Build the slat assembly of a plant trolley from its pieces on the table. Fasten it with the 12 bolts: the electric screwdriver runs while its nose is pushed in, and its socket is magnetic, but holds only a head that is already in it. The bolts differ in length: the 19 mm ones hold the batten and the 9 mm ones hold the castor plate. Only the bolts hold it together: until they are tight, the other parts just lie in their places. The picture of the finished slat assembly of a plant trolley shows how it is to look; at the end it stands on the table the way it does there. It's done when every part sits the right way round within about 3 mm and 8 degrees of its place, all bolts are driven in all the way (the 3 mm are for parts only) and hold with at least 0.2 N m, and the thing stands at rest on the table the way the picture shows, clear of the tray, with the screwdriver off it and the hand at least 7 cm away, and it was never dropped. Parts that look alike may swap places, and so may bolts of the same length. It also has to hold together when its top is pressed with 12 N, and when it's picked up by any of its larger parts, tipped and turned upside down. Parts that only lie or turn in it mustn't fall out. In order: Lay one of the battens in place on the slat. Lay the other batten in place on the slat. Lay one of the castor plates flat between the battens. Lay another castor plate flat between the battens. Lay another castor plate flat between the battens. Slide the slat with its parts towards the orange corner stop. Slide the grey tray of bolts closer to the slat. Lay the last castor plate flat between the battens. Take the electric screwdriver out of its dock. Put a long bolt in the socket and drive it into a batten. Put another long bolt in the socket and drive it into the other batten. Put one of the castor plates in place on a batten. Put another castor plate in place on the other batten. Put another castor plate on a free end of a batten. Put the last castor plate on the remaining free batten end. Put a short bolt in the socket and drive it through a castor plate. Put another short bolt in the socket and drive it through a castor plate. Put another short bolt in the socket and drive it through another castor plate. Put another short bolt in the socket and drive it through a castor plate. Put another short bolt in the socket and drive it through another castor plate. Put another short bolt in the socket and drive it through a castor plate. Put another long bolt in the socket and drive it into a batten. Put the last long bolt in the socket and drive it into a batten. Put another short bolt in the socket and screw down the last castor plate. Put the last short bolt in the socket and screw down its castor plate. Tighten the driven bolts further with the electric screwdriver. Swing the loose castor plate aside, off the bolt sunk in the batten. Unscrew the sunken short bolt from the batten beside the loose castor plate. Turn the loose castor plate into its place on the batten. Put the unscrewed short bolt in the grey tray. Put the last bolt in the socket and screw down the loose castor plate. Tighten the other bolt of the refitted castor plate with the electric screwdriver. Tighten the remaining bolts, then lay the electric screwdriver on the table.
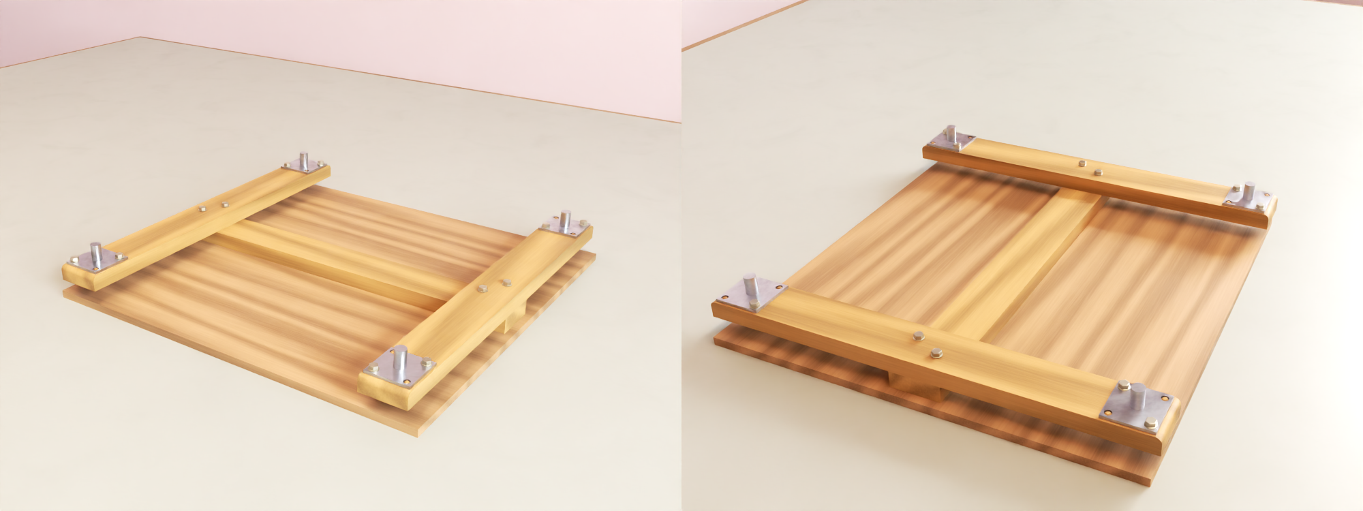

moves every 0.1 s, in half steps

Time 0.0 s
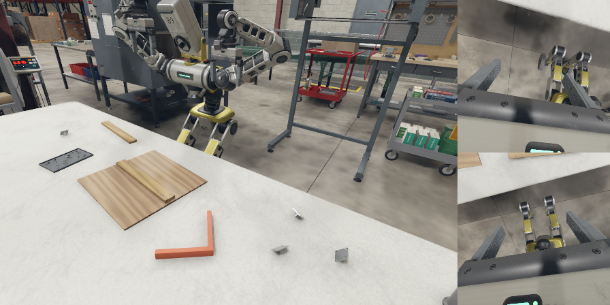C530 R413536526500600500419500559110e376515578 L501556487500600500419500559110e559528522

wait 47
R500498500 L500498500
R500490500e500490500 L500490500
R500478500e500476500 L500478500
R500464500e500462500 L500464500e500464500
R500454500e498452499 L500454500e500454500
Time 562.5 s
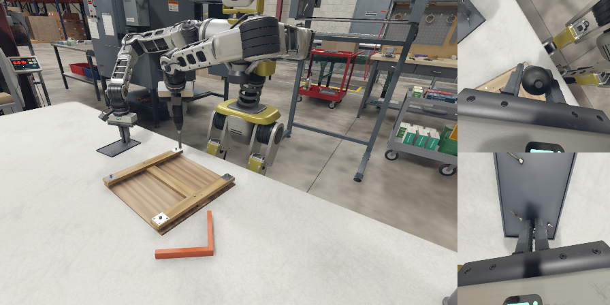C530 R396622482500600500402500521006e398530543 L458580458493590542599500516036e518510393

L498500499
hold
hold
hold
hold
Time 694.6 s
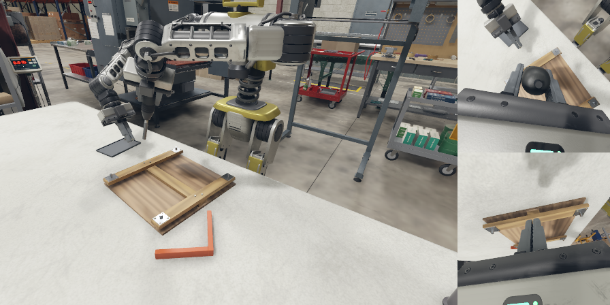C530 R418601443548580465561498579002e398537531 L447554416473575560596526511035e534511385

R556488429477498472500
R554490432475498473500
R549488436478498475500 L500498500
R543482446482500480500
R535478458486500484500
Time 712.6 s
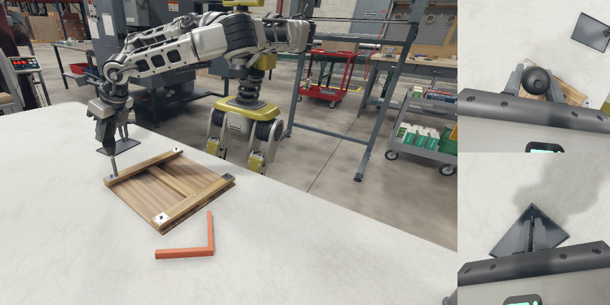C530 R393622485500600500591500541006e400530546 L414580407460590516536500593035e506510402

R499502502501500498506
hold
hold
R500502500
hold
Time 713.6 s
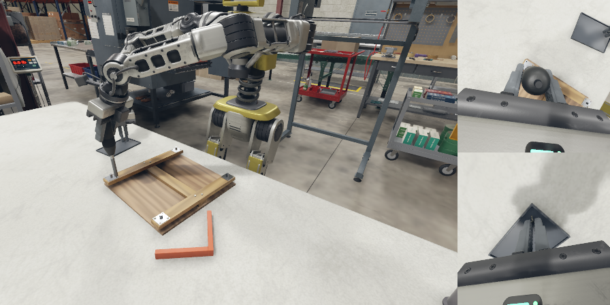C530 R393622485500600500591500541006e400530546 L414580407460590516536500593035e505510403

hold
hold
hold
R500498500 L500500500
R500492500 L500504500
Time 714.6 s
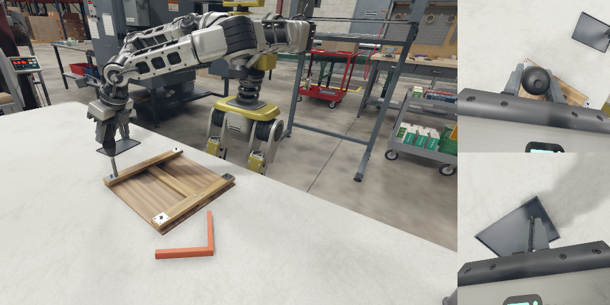C530 R395620483500600500572500570006e399529546 L414581407460590516536500593035e505511403

R505510491500472500500
R502514497501488498500
R500512500500496500515
R500506500500498500506
hold
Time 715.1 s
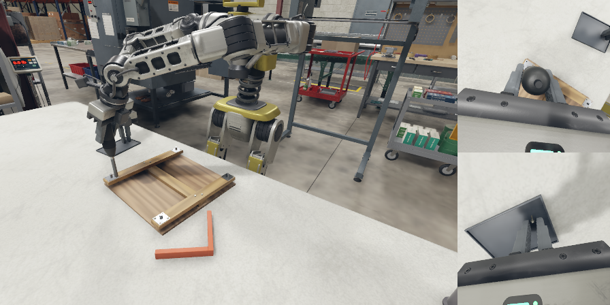C530 R396622482500600501565499576012e399530544 L414581407460590516536500593035e505511403

hold
hold
hold
hold
hold
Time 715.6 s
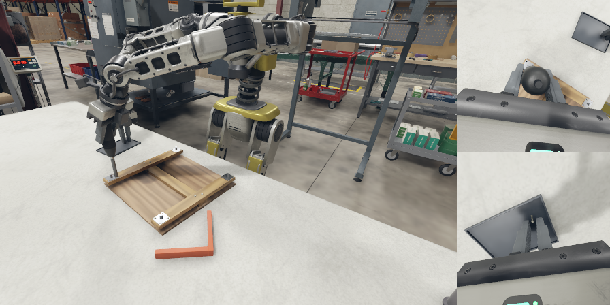C530 R396622482500600501565499576012e399530544 L414581407460590516536500593035e505511403

hold
R499498502
R499494502 L499510502
R497488501
R494484501500500500503
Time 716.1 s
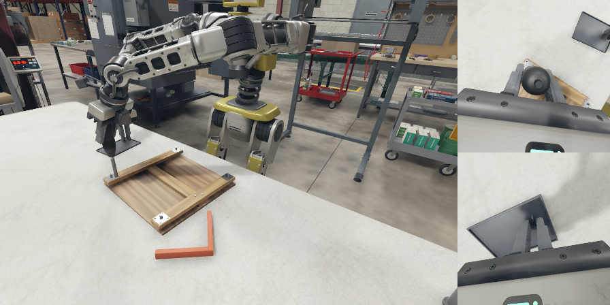C530 R396620482500600500565500576012e399530544 L414581407460590516536500593035e505511403

R488488509
R483492516500502500495
R483496516 L500510500
R486498510
R492500505
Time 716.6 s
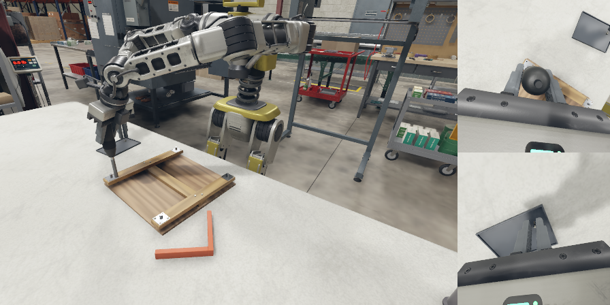C530 R392618486500600500566500575010e399527547 L414581407460590516536500593035e505512403

L500510500
hold
hold
hold
hold
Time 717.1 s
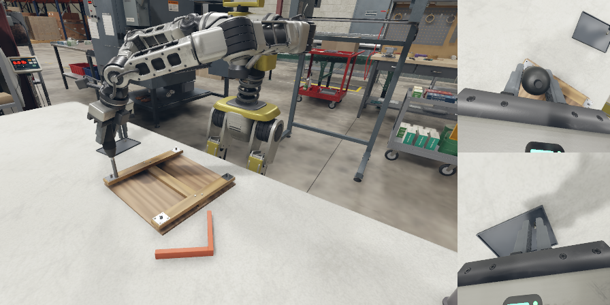C530 R392618486500600500566500575010e399527547 L414582407460590516536500593035e505512403

hold
L500510500
hold
hold
hold
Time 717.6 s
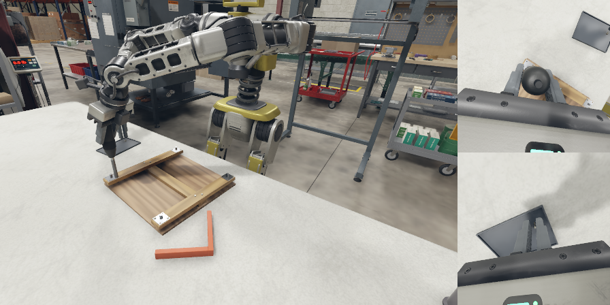C530 R392618486500600500566500575010e399527547 L414582407460590516536500593035e505512403

L502510501
hold
hold
L500510500
hold
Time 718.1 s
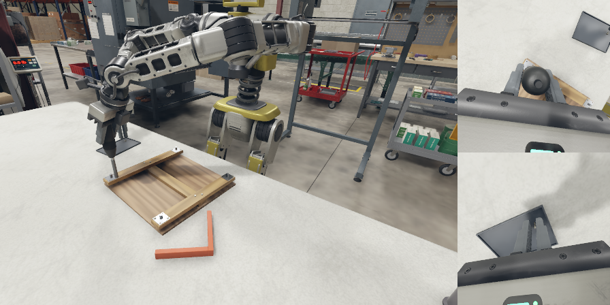C530 R392618486500600500566500575010e399527547 L414582407459590516536500593035e505512403

L499510502
hold
L499512502
hold
hold
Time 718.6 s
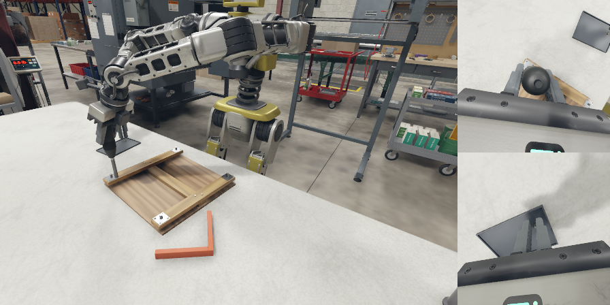C530 R392618486500600500566500575010e399527547 L414582407460590516536500593035e505512403

hold
hold
hold
hold
hold
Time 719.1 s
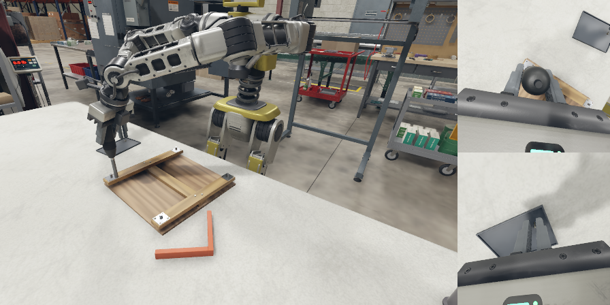C530 R392618486500600500566500575010e399527547 L414582407460590516536500593035e505512403

hold
hold
hold
hold
hold
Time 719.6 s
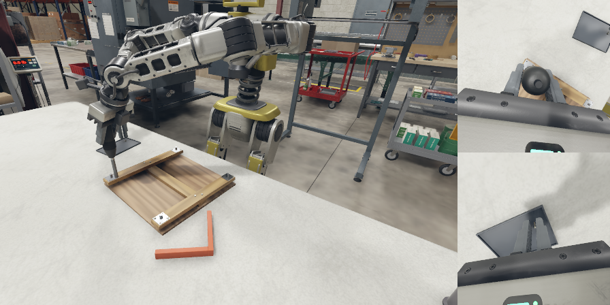C530 R392618486500600500566500575010e399527547 L414582407460590516536500593035e505512403

hold
hold
hold
hold
hold
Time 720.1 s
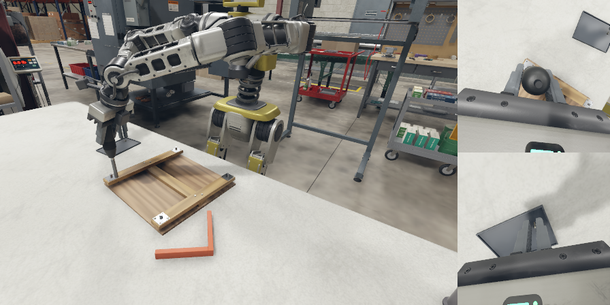C530 R392618486500600500566500575010e399527547 L414582407460590516536500593035e505512403

hold
hold
hold
hold
hold
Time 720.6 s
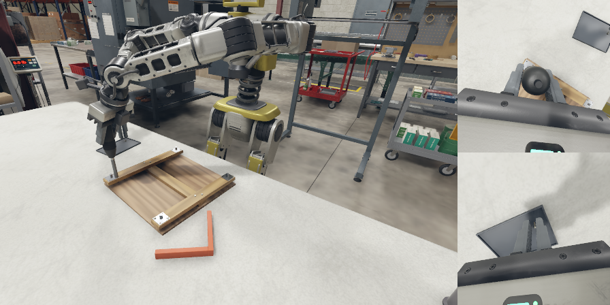C530 R392618486500600500566500575010e399527547 L414582407460590516536500593035e505512403

hold
hold
hold
hold
hold
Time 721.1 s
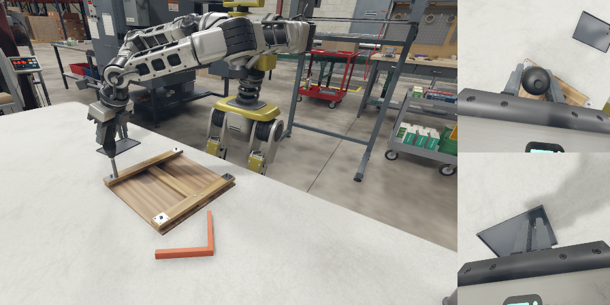C530 R392618486500600500566500575010e399527547 L414582407460590516536500593035e505512403

hold
hold
hold
R500504500500508500500 L500504500
R501508503500520500500 L500498500
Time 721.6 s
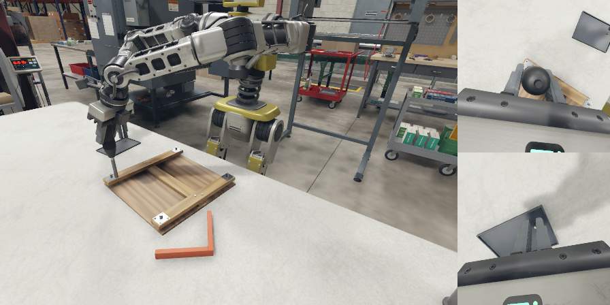C530 R392619486500600500569500573010e399527547 L414581407460590516536500593035e505512403

R501510503500518500500 L508496495502500508500e518490483
R500510500e499502497 L519496493506500518500
R500512500500502500500 L529498487509500527500e565502448
R502512501 L537500485513500532500
R498506499 L540504485514502534500
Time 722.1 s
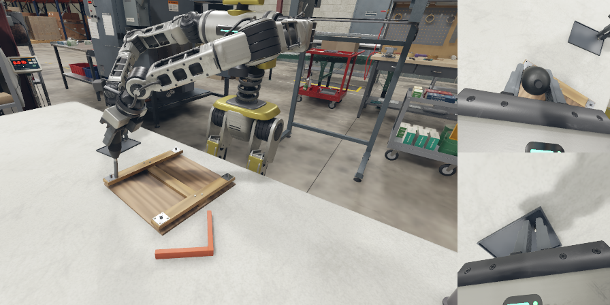C530 R392621486500600500573500568010e399527546 L420581405445581521536500593035e518512393

R502508501 L541504487514500534500
L530502490509500527500
R499502502500500500490 L518496494505500515500
L508490498
L504486498501500503500e505490496
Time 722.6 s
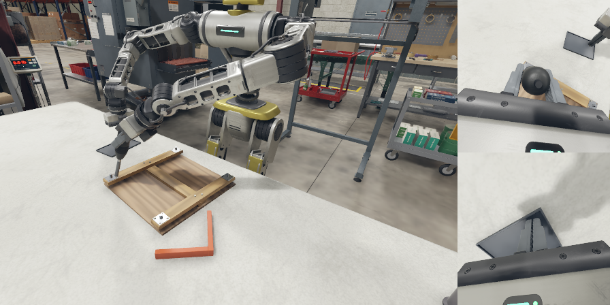C530 R392622486500600500573500568002e399528546 L427581403430566527536500593035e533520387

L503478499
L501468498
L503460502500504500500
L506458506497510501500
L509460508496518502500
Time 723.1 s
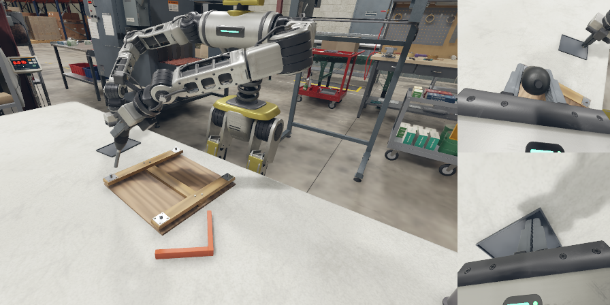C530 R392622486500600500573500568002e399528546 L428572403431566529540502591035e534515385

L514468511493526503500
L519476514491530504500
L519478514490532505500
L520478517491534504500
L521480515491536504500e501498498
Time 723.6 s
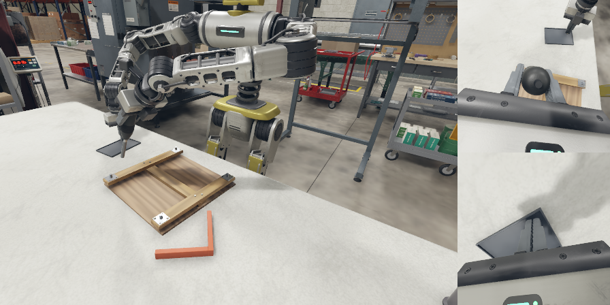C530 R392622486500600500573500568002e399528546 L432566406438567541562509578035e537517385

L523478516491536504500
L523480516491534504500
L523478516491534504500
L523482516491534504500
L523478516491534504500
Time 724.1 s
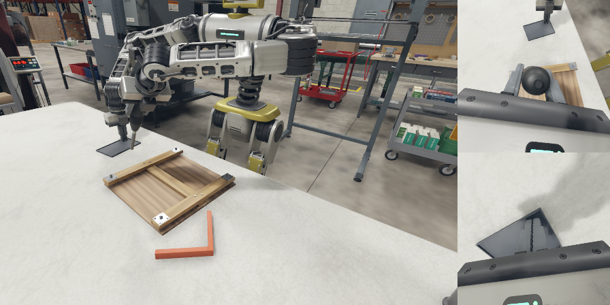C530 R392622486500600500573500568002e399529547 L438561411452569553583518553035e537516385

L524478515491534504500
L524478515490534505500e492486502
L522480514491534504500
L521482511491532504500
L520488510492528502500
